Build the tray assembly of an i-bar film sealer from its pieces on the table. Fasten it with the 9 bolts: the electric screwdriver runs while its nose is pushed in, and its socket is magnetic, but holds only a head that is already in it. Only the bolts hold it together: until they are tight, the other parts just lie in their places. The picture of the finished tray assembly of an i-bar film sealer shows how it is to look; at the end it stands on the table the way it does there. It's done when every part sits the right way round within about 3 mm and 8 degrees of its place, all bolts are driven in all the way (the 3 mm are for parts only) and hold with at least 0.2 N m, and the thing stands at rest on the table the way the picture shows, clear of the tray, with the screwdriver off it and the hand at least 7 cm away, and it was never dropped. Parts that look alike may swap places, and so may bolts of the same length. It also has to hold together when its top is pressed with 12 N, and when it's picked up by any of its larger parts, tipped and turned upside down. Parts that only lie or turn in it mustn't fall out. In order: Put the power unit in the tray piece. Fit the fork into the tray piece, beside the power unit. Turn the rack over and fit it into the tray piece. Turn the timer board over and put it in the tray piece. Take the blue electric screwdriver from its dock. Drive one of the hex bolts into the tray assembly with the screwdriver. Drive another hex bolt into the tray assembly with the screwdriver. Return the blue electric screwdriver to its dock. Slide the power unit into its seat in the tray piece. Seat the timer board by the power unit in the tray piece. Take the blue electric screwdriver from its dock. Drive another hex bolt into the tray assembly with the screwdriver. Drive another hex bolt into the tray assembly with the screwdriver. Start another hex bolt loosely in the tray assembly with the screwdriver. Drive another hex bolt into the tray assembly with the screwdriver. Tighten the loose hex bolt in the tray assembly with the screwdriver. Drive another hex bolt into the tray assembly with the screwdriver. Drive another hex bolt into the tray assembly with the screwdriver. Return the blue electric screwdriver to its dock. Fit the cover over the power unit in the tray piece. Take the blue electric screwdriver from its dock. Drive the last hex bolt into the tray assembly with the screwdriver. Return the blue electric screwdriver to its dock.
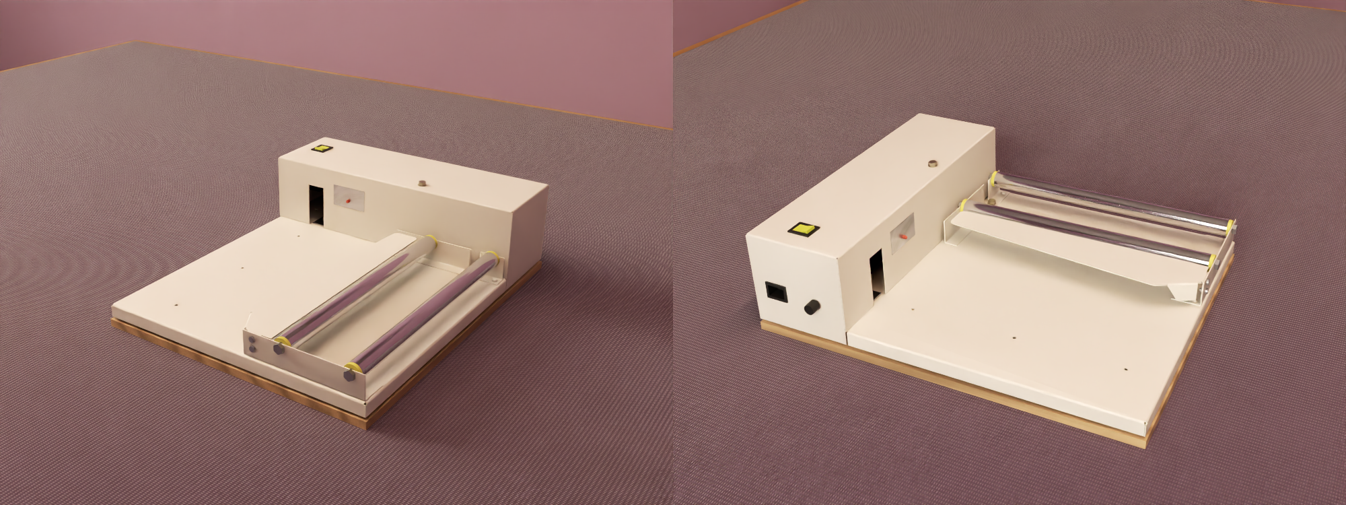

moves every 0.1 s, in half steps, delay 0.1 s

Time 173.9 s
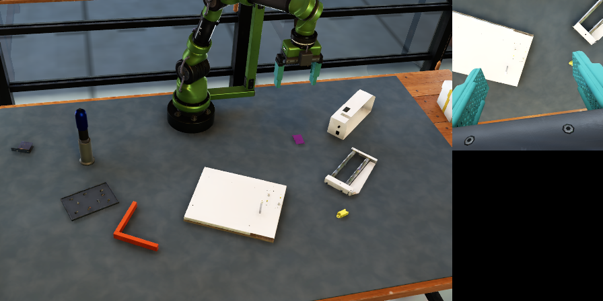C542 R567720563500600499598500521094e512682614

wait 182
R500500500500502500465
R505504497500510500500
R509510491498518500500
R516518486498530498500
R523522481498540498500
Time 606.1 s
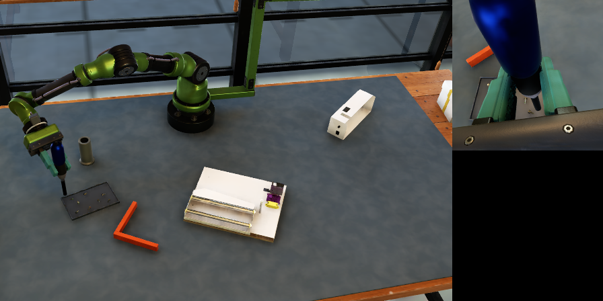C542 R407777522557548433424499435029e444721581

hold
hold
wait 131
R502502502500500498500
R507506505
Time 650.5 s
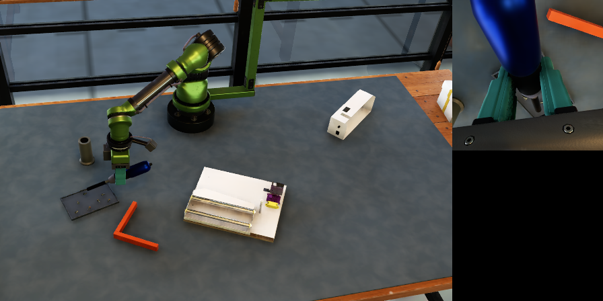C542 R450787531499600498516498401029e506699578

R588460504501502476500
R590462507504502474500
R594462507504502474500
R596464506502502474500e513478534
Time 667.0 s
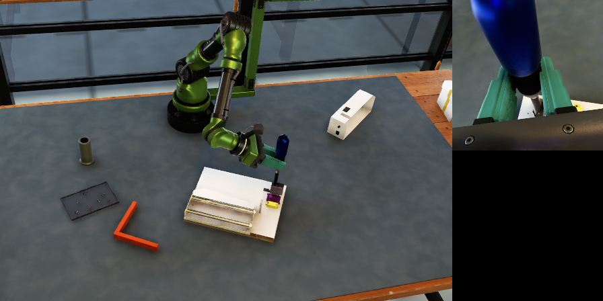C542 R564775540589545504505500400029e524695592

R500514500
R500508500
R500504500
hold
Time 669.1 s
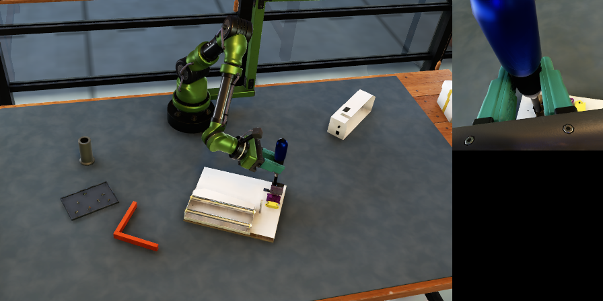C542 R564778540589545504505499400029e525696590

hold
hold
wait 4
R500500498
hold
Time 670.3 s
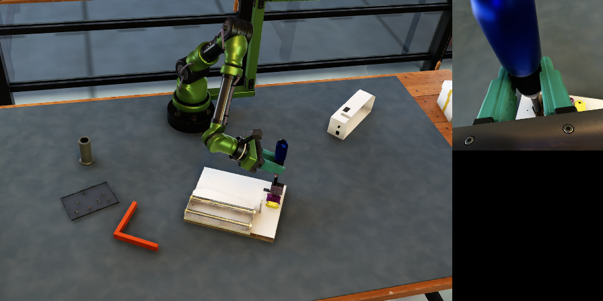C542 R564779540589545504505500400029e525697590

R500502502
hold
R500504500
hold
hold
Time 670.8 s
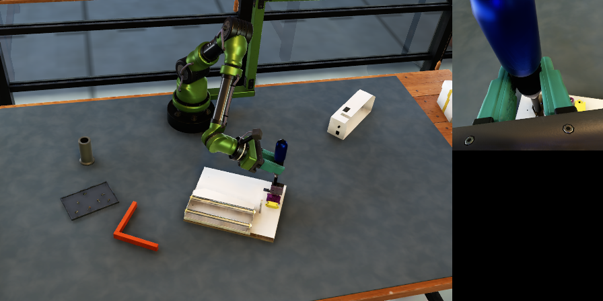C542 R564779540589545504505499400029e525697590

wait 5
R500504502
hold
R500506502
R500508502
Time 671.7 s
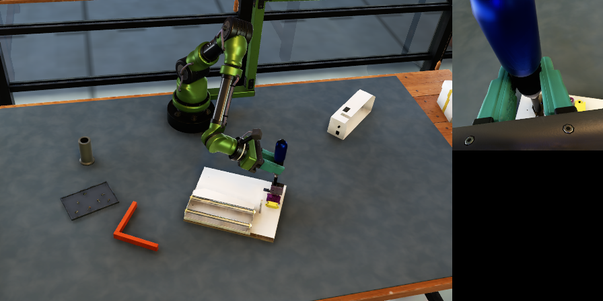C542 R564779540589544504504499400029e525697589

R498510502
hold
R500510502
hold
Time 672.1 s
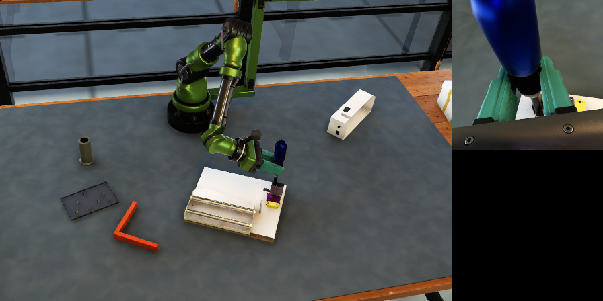C542 R564780540590544504504499400029e525697589

hold
hold
hold
hold
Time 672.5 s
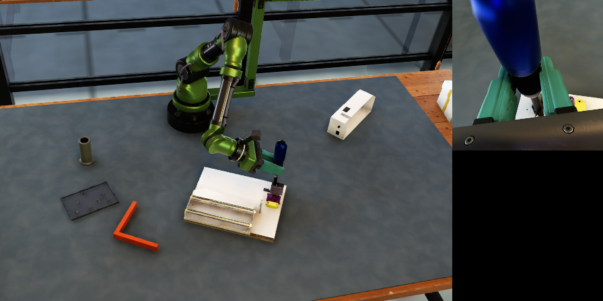C542 R564780540590544504504499400029e525697589

R500508500
hold
hold
R500508502
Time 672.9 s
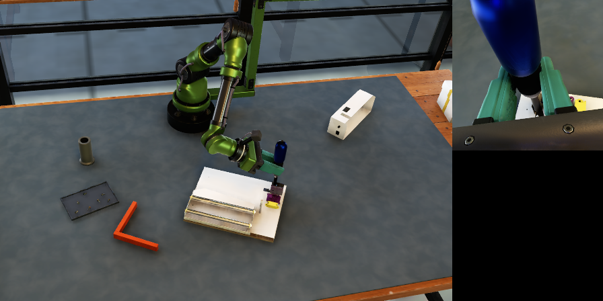C542 R564780540590544504505500400029e525697589

hold
hold
hold
hold
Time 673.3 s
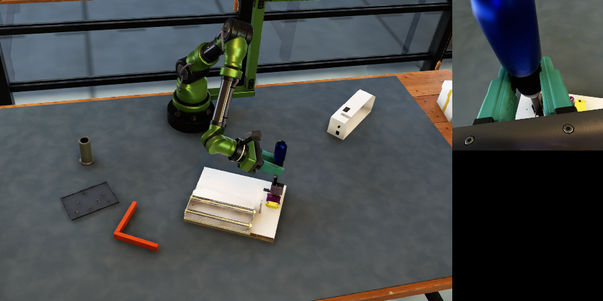C542 R564780540590544504504499400029e525697589

hold
hold
hold
hold
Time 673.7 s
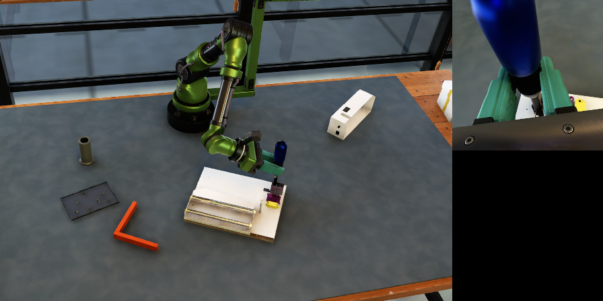C542 R564780540590544504504499400029e525698589

R500508500
hold
hold
R502508502
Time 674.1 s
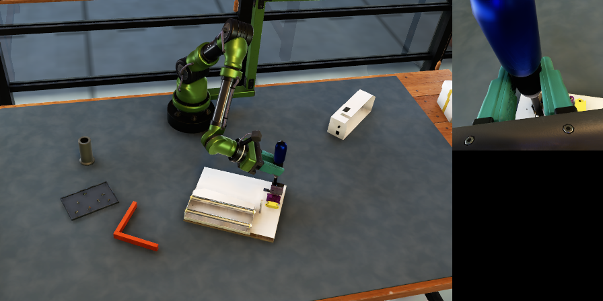C542 R564780540590544504505500400029e525698588

hold
R500506502
R500506502
hold
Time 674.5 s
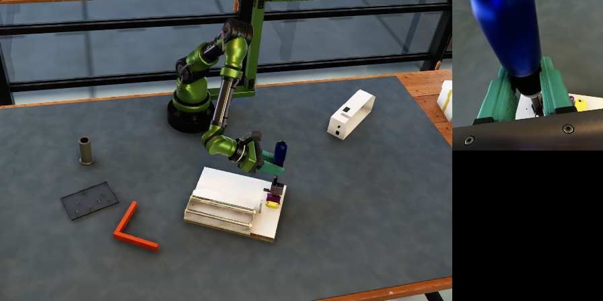C542 R564780540590544504505499400029e525698589

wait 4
R500508502
hold
hold
hold
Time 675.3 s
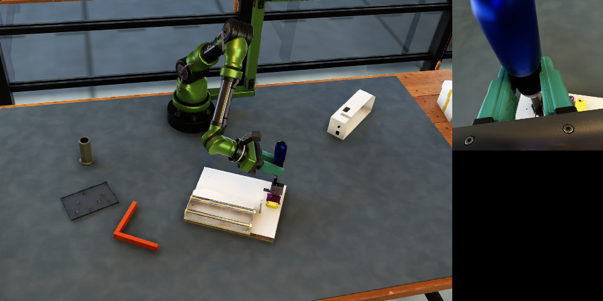C542 R564780540590544504504499400029e525698588

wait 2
R502506502
R502502502
R502500502
R502498500
hold
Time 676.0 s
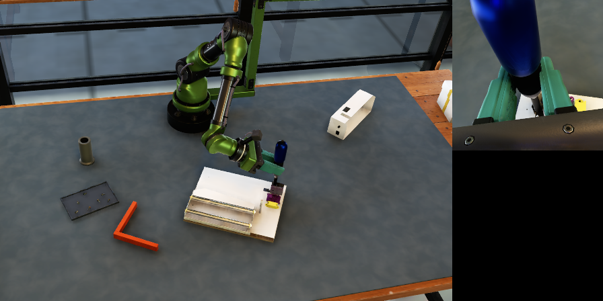C542 R564780540589545504504499400029e525697589

hold
hold
hold
hold
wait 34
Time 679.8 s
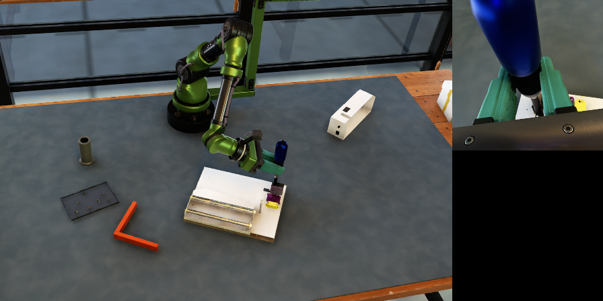C542 R564780540589545504505500400029e525697589

hold
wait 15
R502500500
R502496500
R502488500
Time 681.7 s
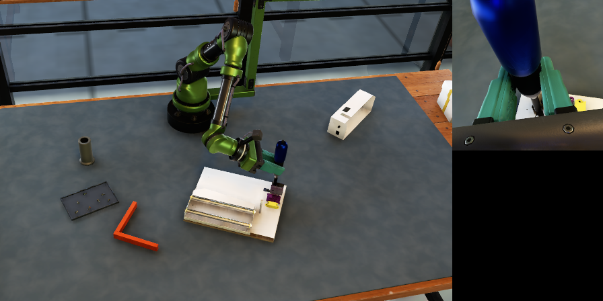C542 R564780540589545504505499400029e525697589

R500476500
R500462498
R502450498
R497444495e489476533
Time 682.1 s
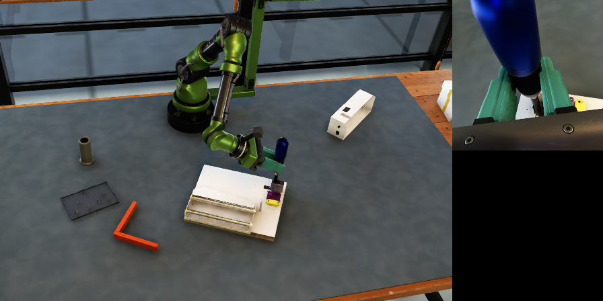C542 R564775540590544505505501400029e523694592

R493440493497502506500
R485442490497504510500
R470450482498508514500
R454460471502516516500
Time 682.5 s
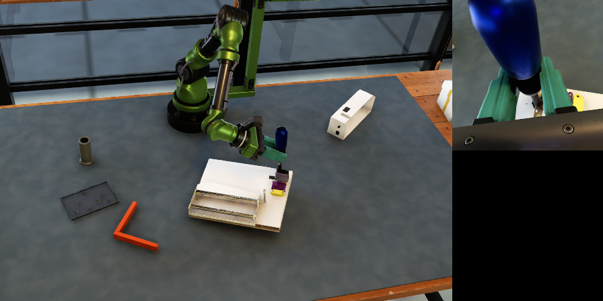C542 R562763539589545504503502400029e520689599

R437474463505520521500
R424482455505524525500
R416486452503528525500
R414488453505530523500
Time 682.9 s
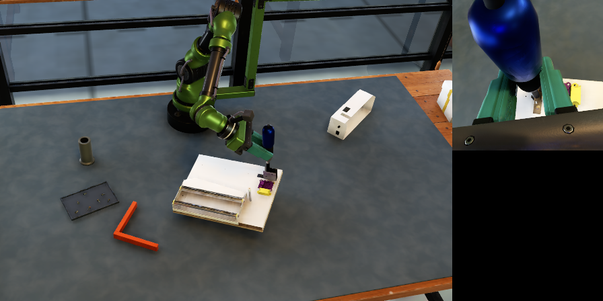C542 R548758530582556492485507401029e516687601

R409492457505532523500e497496508
R406498464503532521500
R407502469502534516500
R407504473502534512500
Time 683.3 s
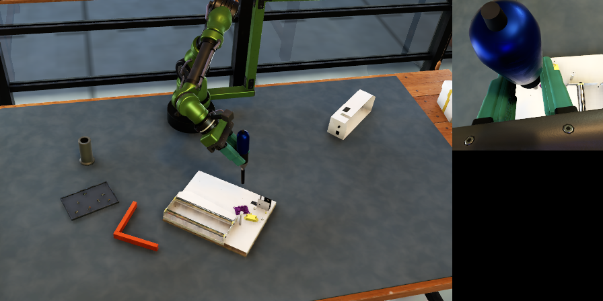C542 R528756521569568475461506408030e515686602

R406504479503534510500
R404504482501536510500e500500498
R405506486499536510500
R406508491497536508500
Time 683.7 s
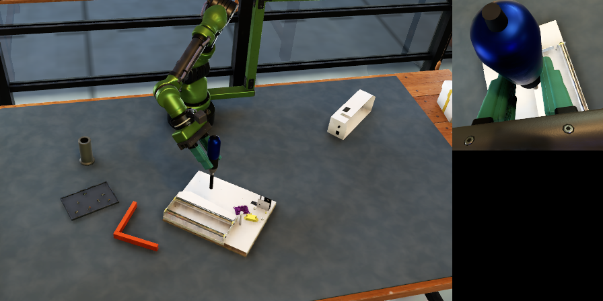C542 R507757516554574459437502422030e514686601

R402508492495536505500
R402508496493534505500
R403510500493534503500
R404510505492536503500e494504485
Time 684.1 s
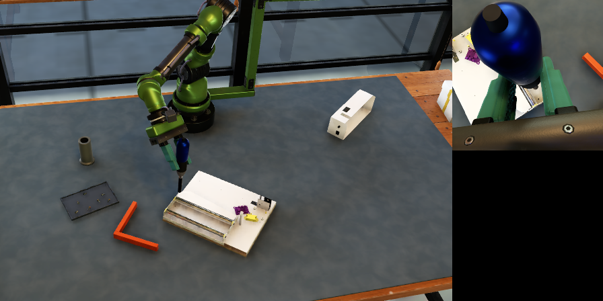C542 R486759515538574444419497441030e512686599

R406512509490534501500
R405514513488534500500
R405514517486534498500
R406514521484532496500
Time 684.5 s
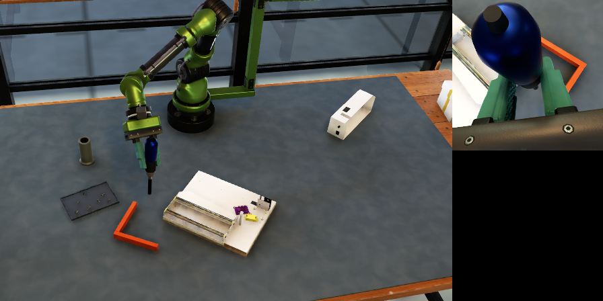C542 R465762517521568430406493465030e508687596

R410514526484530496500e471508474
R413516530482530495500
R414520534480528495500
R418524535481526493500
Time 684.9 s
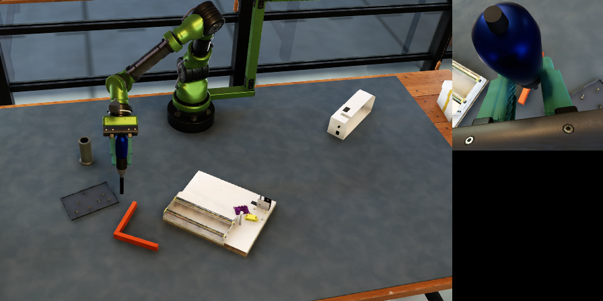C542 R445766523506558419401494489030e501690589

R429524532483524494500
R441524528485520494500
R459526518488514496500
R474528510492508497500
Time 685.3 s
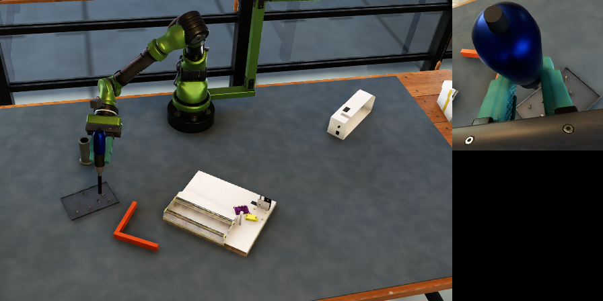C542 R430772529495547412400499506030e491695582

R487524506
R495518503498502500500
hold
hold
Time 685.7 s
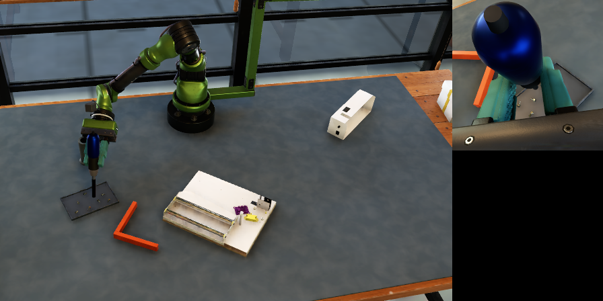C542 R427777530492545411400500509030e488698579

hold
hold
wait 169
R500494500
R500486500
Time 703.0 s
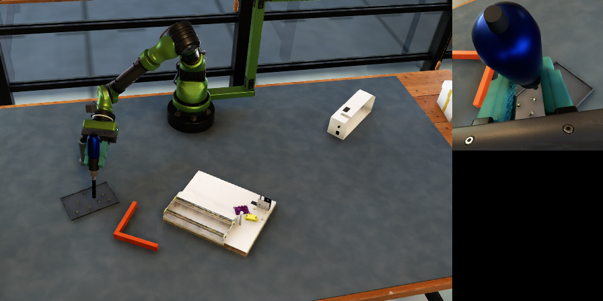C542 R427777530492545411400500509030e488697579

R499474504
R497464508500500500500e513482522
R494460517504498501500
R490458531508496499500
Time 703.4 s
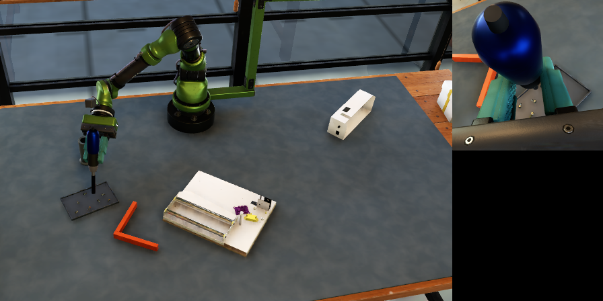C542 R427771532493545411400500508030e490693584

R486458544510496499500
R480460556512496500500
R475464565516494500500
R470468572518492501500
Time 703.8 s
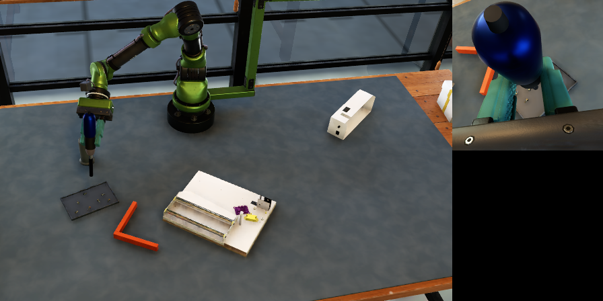C542 R423762542495553416400499505030e489687595

R469470574518492501500
R471470575518494499500
R474474569516494498500e485494518
R475482561514494500500
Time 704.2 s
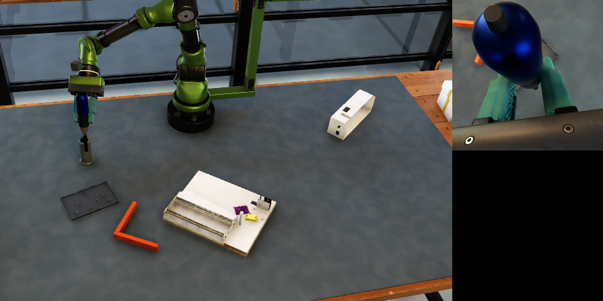C542 R417756559500565424400499500030e486684601

R481494550512494500500
R487504535508496499500
R493512519504498499500
R495514509
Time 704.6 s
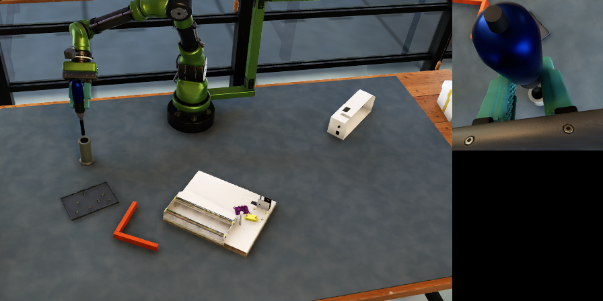C542 R413755568503571430400500496030e482685601

R497512504
hold
hold
hold
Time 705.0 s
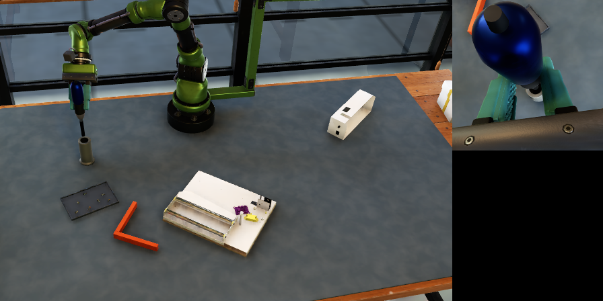C542 R413757569503571430400500496030e481685601

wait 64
R500504500
R500512500
R502524500
R504536499
R502544498
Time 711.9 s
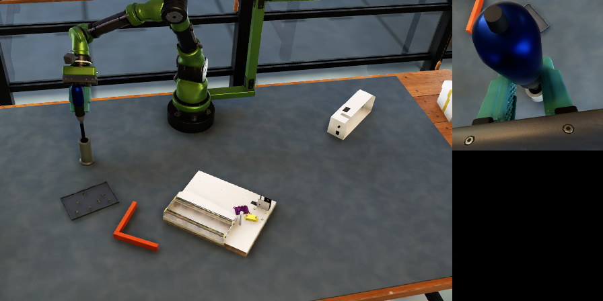C542 R413761569503571430400500496030e479686598

R502550500
R500552502
R500552502
R500546500
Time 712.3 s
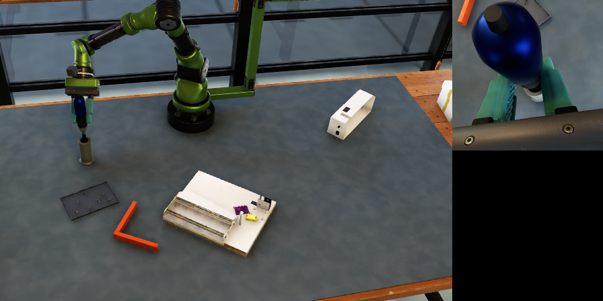C542 R413773569503571430400500495030e474690593

R502538500
R502530502
R500522500
R500516500
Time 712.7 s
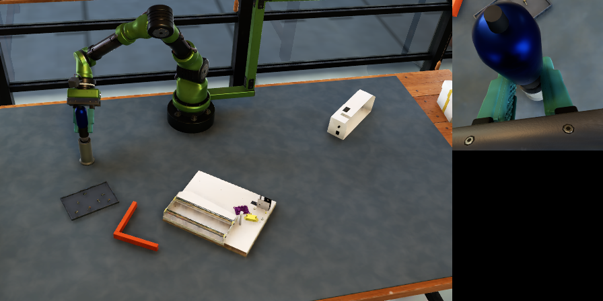C542 R413781569503571430400500496030e470694590

R500510500500500500521
R502506500
R502506500502498500500
hold
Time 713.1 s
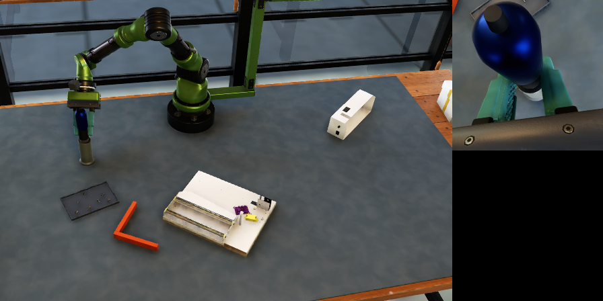C542 R413782569503571429400500496034e469694589

hold
hold
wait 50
R500498502
R501492508
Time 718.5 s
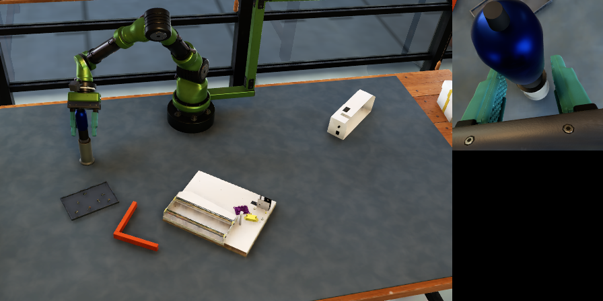C542 R413783569503571430400500495051e469694589

R499484518
R498472526
R497462532500500500509
R498450530
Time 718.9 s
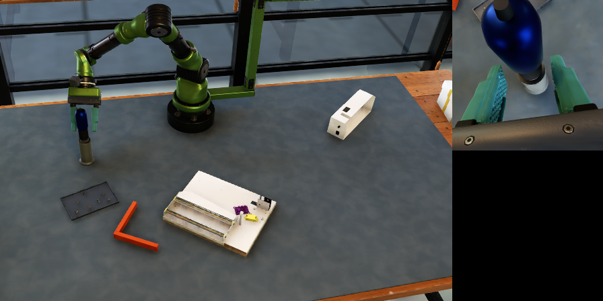C542 R413778573503571430400499495051e471691594

R497440524e524476530
R498428516
R501418506
R502412500
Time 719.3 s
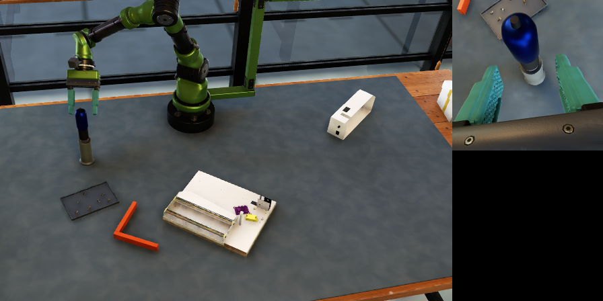C542 R413764578503571430400499495060e478685603

R501410496
R499412496
R498420498e524488534
R500438498
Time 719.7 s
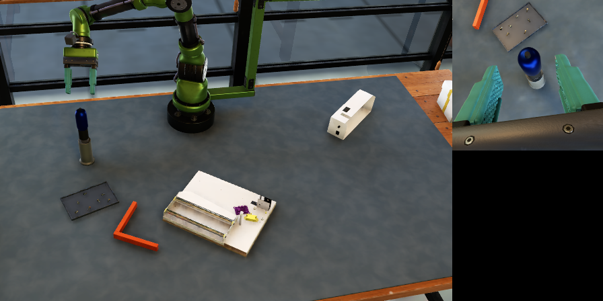C542 R412744578503572430400499495060e485681613

R500458498
R500478500
hold
hold
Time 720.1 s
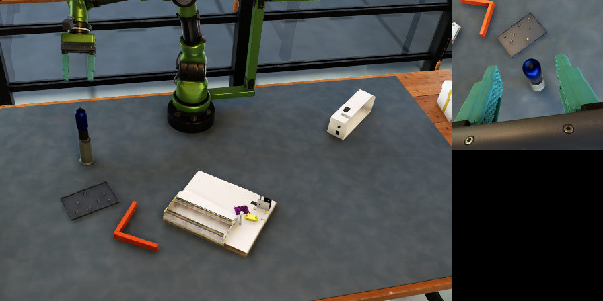C542 R412737578503572430400499495060e487680615

hold
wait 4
R505504493502496500500
R511508479508488503500
R519514464511480508500
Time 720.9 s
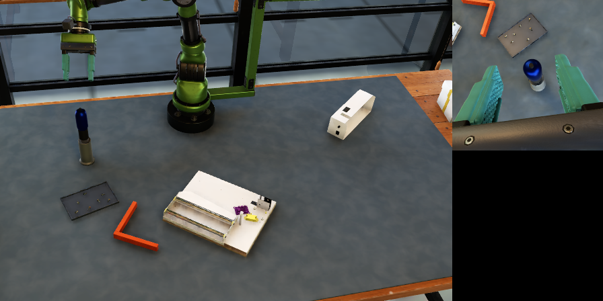C542 R413737576504572431400499493060e487680614

R529522450515472510500
R539530437521462511500e503506476
R549536426524454514500
R560542418524446518500e509508467
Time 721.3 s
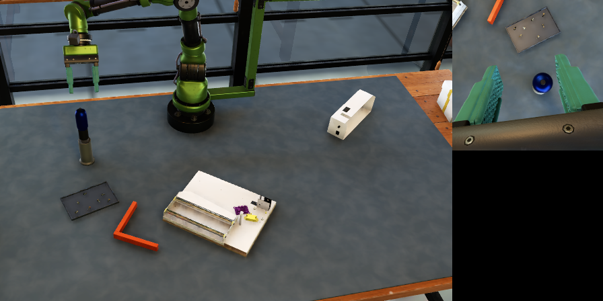C542 R421743564514581444405494468060e488681608

R575546412525438520500
R586548409525430522500e516512462
R598552407523424523500
R608556408521420525500e522516461
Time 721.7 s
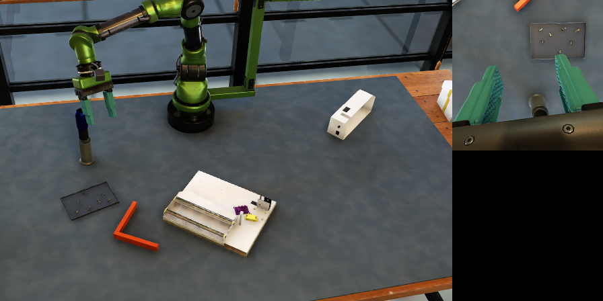C542 R438753545522593470434491425060e492684599

R622558412519418525500
R631556418515416522500e530520462
R642554423511414520500e529520464
R649552434508414517500e533522466
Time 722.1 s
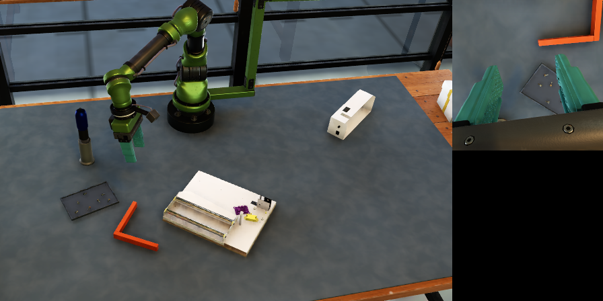C542 R466766526514599496494496400060e498689591

R653550445504416515500e536522471
R656546455500420512500e536522475
R654542467499424508500
R648538479497430506500e535520483
